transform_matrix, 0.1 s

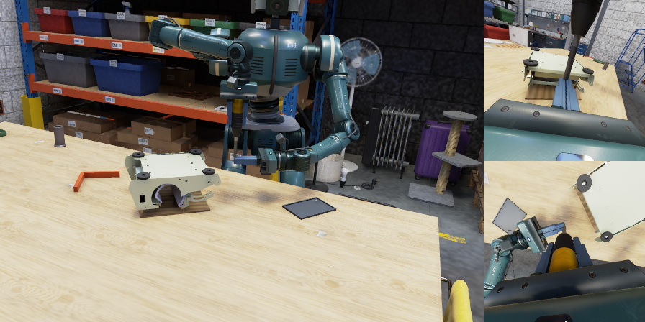R 465 -129 262, 0 0 -100, 0 -100 0, 35. L 466 -121 132, 8 -100 -2, -100 -8 1, 1. Base. Camera 1680 -133 579, -94 2 -35, 0 100 6
right matrix: 1.000 -0.005 0.000 0.465 -0.005 -1.000 0.000 -0.129 0.000 0.000 -1.000 0.262; gripper: 0.035
left matrix: 0.007 -0.997 0.079 0.466 -0.019 -0.079 -0.997 -0.121 1.000 0.005 -0.019 0.132; gripper: 0.001
base: 0.000 0.000 0.000

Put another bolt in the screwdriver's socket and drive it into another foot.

right matrix: 1.000 -0.005 -0.002 0.465 -0.005 -1.000 0.000 -0.129 -0.002 0.000 -1.000 0.262; gripper: 0.000
left matrix: 0.007 -0.997 0.079 0.465 -0.017 -0.079 -0.997 -0.120 1.000 0.006 -0.017 0.133; gripper: 0.000
